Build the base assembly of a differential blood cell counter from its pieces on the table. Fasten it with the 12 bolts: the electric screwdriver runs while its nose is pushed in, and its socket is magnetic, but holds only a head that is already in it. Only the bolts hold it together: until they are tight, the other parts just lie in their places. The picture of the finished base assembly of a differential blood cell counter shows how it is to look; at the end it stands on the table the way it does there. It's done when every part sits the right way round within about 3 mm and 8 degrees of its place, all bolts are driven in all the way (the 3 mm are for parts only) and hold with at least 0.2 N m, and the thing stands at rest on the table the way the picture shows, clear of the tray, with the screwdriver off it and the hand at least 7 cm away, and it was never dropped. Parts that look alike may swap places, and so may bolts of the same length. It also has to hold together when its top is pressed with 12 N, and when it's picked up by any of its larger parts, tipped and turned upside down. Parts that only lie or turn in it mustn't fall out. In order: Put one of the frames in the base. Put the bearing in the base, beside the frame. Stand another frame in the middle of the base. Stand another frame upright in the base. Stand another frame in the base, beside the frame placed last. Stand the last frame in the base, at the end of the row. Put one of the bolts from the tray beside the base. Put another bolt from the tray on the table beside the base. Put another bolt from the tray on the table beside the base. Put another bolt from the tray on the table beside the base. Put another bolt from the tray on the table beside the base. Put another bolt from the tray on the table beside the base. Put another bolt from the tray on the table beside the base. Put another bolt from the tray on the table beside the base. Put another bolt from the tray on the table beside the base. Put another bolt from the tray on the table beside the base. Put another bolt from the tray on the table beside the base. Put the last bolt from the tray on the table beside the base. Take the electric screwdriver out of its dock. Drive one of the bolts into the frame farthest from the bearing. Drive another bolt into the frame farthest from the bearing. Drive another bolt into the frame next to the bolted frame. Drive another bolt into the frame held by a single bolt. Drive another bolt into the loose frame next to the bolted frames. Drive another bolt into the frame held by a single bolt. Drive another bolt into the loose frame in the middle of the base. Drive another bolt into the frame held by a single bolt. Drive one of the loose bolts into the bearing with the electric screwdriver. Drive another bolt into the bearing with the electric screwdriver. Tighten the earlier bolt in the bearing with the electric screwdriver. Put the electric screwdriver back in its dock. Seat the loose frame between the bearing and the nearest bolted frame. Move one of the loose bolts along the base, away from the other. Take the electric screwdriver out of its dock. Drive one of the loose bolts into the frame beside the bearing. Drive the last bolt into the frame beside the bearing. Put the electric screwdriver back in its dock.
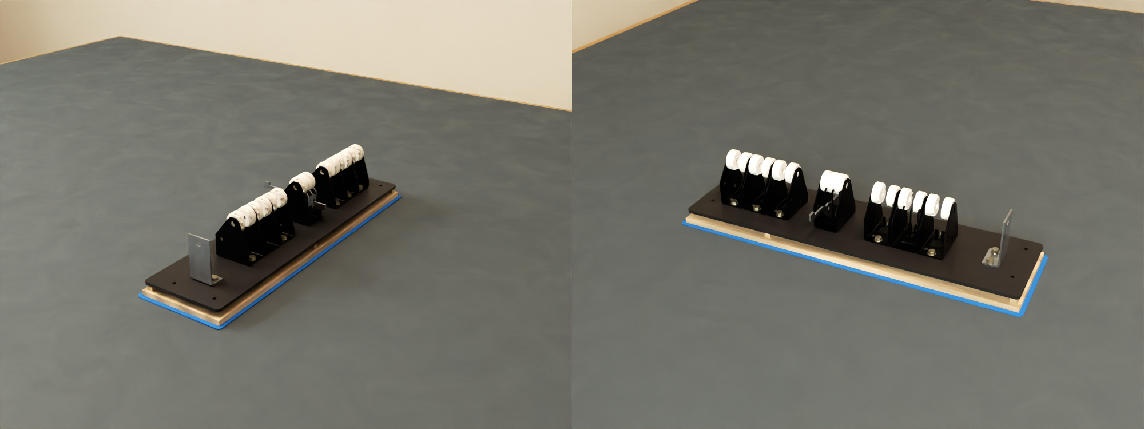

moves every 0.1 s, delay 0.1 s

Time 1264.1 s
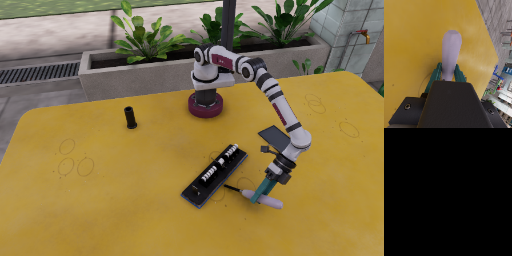C543 R549707383447575460434434463029

hold
R499499501
R499499502
R499499502
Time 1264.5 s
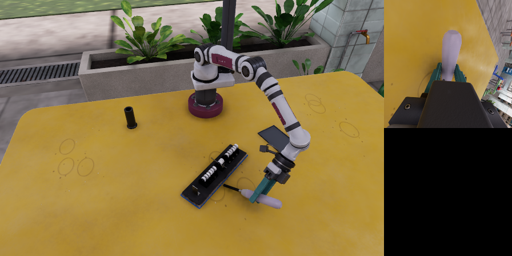C543 R548707384447575460434434463029

R498499502
R498500502
hold
R499500501
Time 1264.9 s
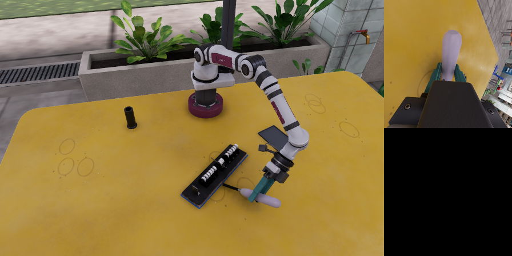C543 R547707384447575460434434463029

hold
hold
R500499500
R501498499
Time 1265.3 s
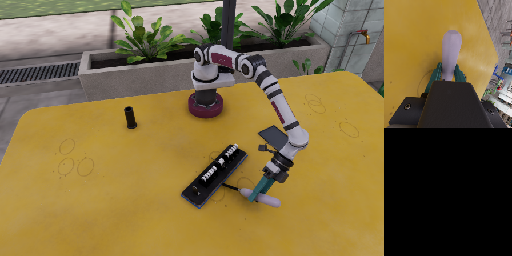C543 R547706384447575460434434463029

R504497497
R507497495
R508497494
R507496495
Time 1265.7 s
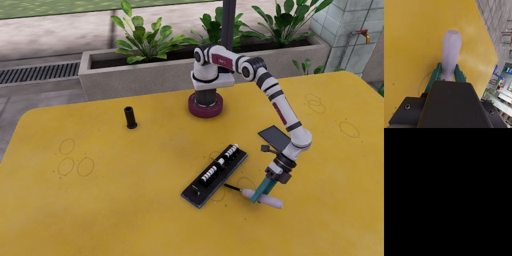C543 R549706383447575460434434463029

hold
R502499499
hold
hold
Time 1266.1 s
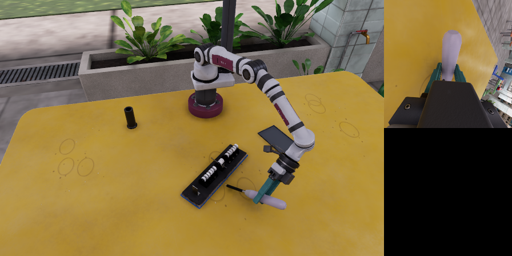C543 R551705382447575460434434463029

hold
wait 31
R500499500
R500496500
R500490501
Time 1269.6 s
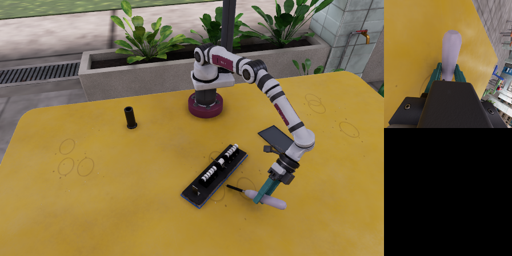C543 R551705382447575460434434463029

R499485501
R498482500
R494480500498504500500
R488481501495511501500
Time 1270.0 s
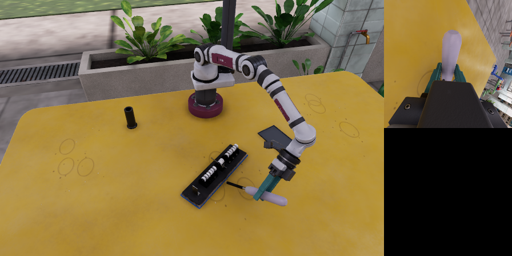C543 R550698382447575460434434464029

R482482503491517501500
R476483505488522501500
R473482505486524502500
R473482505484524502500
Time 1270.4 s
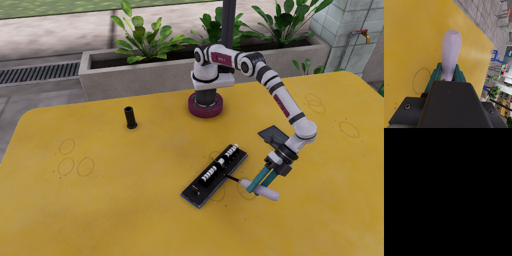C543 R543691383438570465429431488029

R473483508483523502500
R474482510483523503500
R476481511483523503500
R478481512482522503500
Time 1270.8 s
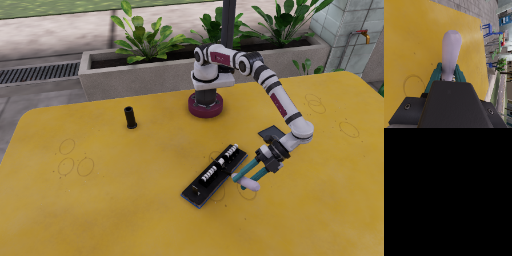C543 R530683387424560474435432535029

R479482512481522503500
R481483511481521503500
R482483511480521504500
R483483511479520504500
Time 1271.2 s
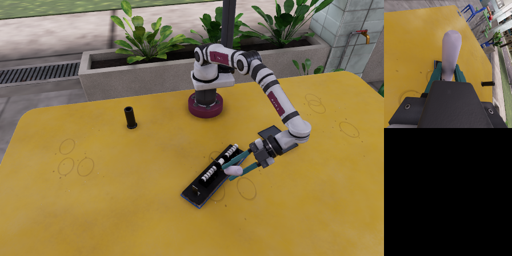C543 R522676391416552483451444567029

R484484511479519504500
R484484512479519504500
R486485513479519505500
R487486512479518505500
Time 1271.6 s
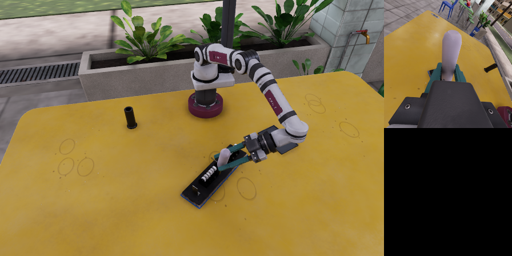C543 R514668396410543493478468592029

R488493512480516505500
R490501513483513504500
R493509510490508503500
R496515505
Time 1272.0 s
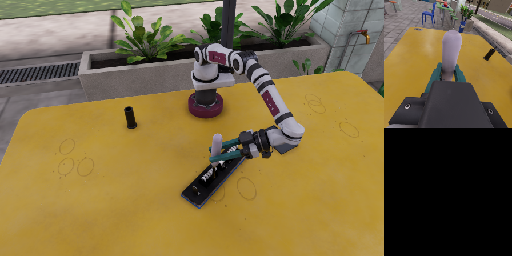C543 R509666402407536504503498600029

R498517502499501500500
R499515502
R499511503
R498507502
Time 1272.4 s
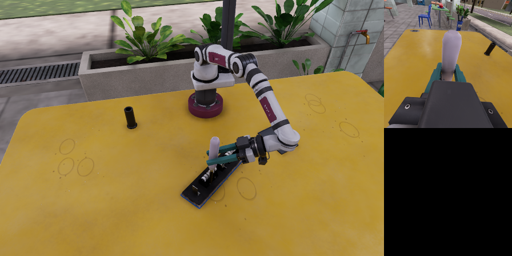C543 R508672404407536505505500600029

R499504501
hold
hold
hold
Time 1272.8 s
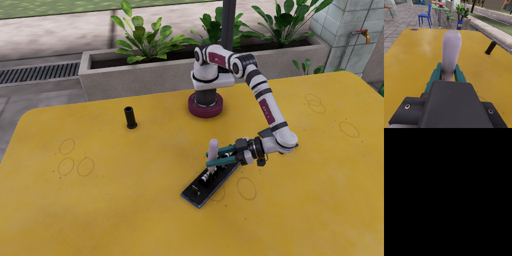C543 R507674404407536505505500600029

hold
hold
hold
hold
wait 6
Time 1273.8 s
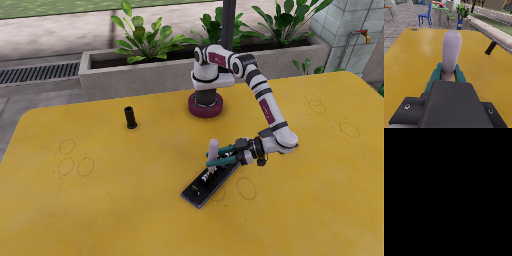C543 R507674404407536505505500600029

hold
hold
hold
hold
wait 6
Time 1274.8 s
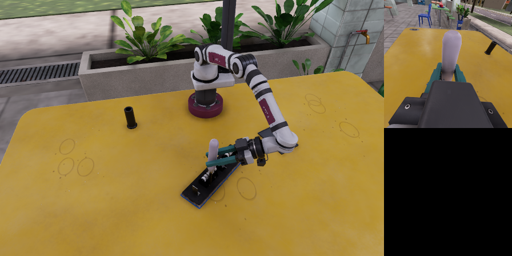C543 R507674404407536505505500600029

hold
hold
hold
hold
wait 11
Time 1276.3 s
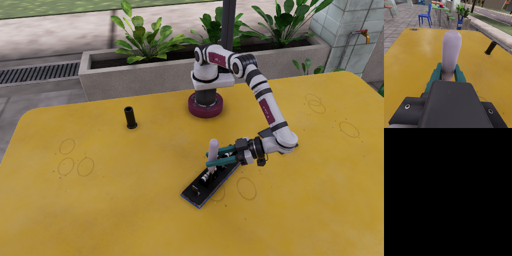C543 R507674404407536505505500600029

hold
hold
hold
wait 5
R498499500
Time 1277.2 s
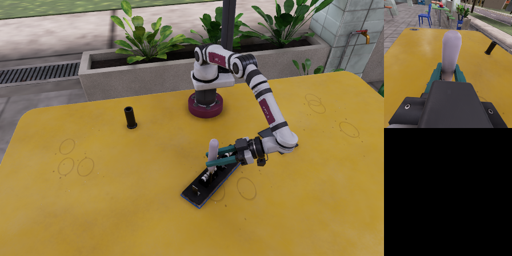C543 R507674404407536505505500600029

R496499501
R495500502
R497501501
R498501500
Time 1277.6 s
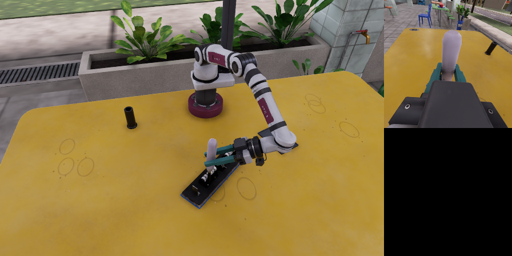C543 R506674404407536505505500600029

hold
hold
R500501500
hold
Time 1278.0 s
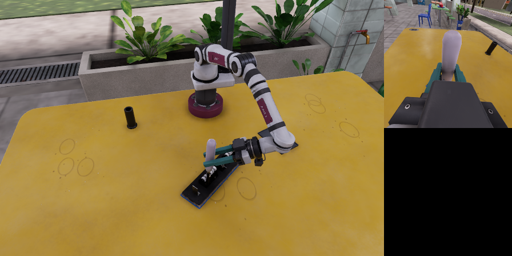C543 R505675404407536505505500600029

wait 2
R500500500
R500501500
R500501500
hold
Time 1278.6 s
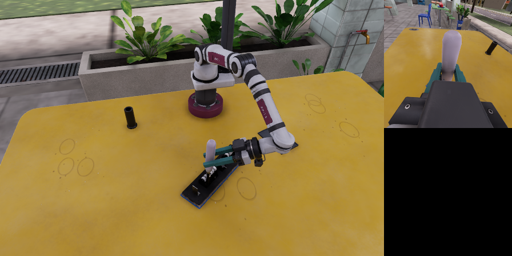C543 R505675404407536505505500600029

hold
hold
hold
hold
hold
hold
hold
hold
hold
R500501500
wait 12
R501500499
hold
R501499500
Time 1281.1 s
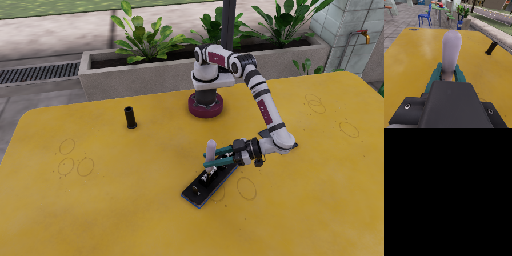C543 R505676404407536505505500600029

R500499501
hold
hold
R499500501
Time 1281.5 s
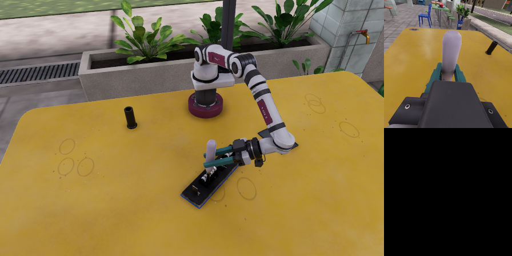C543 R505676404407536505505500600029

R499500500501500500500
R499500499
R499500499
R500500499
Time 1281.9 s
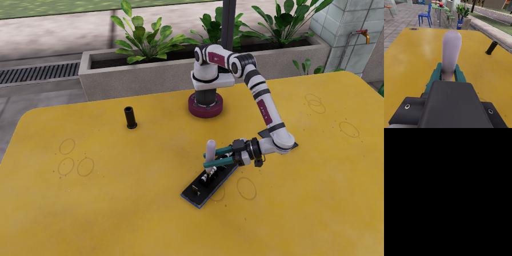C543 R505676404407536505505500600029

R501499500
R502499500
R502499500
R501499501
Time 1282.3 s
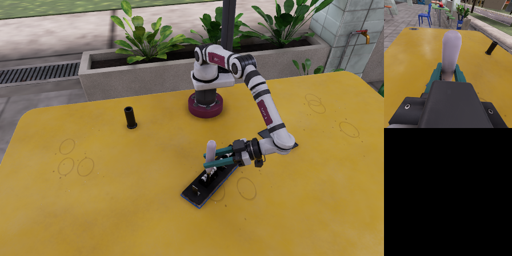C543 R505676404407536505505499600029

hold
R499500500
hold
hold
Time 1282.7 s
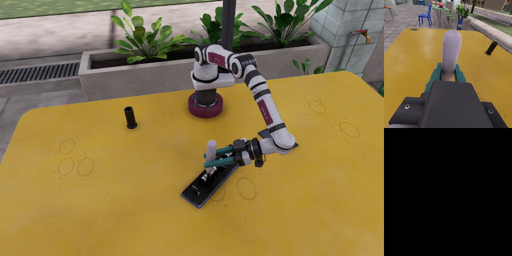C543 R505676404407536505505499600029

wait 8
R500500500
R500501501
R500502501
R500502501
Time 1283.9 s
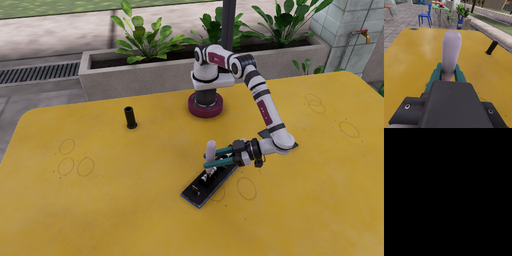C543 R505676404407536505505500600029

R500503501
R499503501
R499503501
hold
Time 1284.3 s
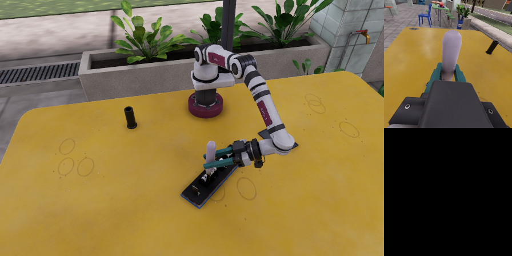C543 R505677404407536505505500600029

hold
R499502500
hold
R499503501
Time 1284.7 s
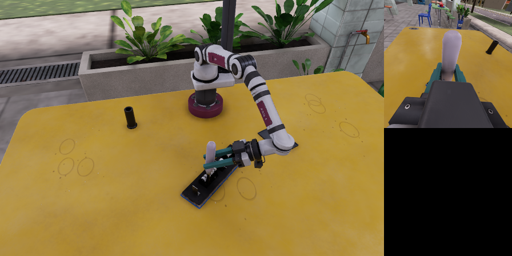C543 R505677404407536505505499600029

hold
R500502501
hold
hold
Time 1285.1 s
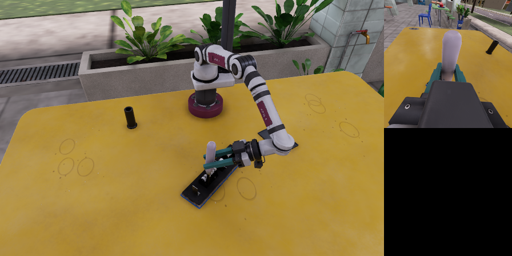C543 R505677404407536505505500600029

hold
hold
R499503501
hold
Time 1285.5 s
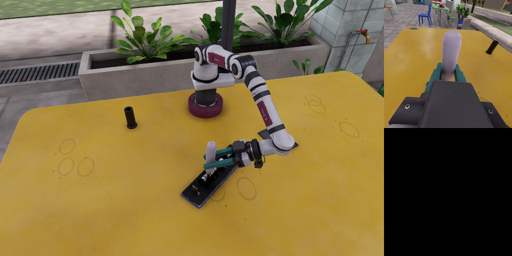C543 R505677404407536505505500600029

hold
hold
hold
hold
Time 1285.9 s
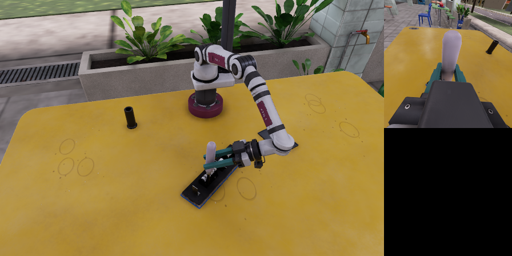C543 R505677404407536505505500600029

hold
hold
R499503501
hold
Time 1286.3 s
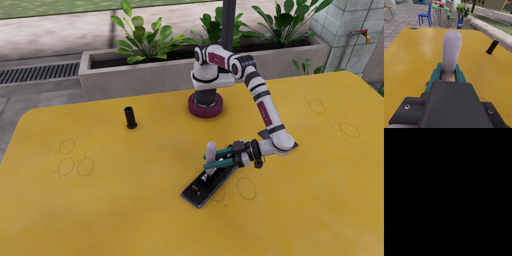C543 R505677404407536505505500600029

hold
hold
hold
hold
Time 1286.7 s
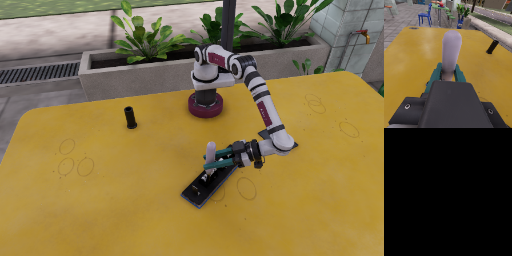C543 R505678404407536505505500600029

hold
hold
hold
hold
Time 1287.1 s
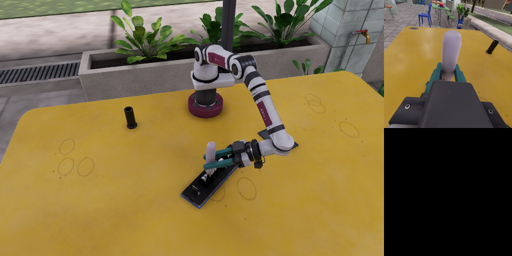C543 R505678404407536505505500600029

hold
hold
hold
hold
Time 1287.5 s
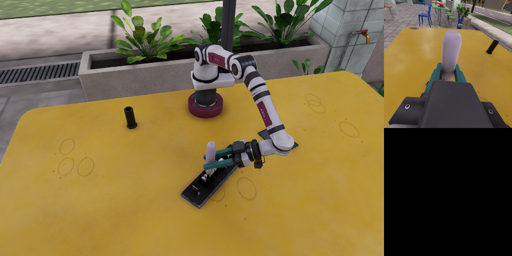C543 R505678404407536505505500600029

R500502501
hold
hold
hold
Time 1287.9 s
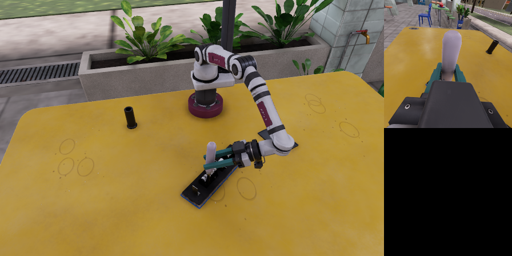C543 R505678404407536505505500600029

hold
hold
hold
R499502501
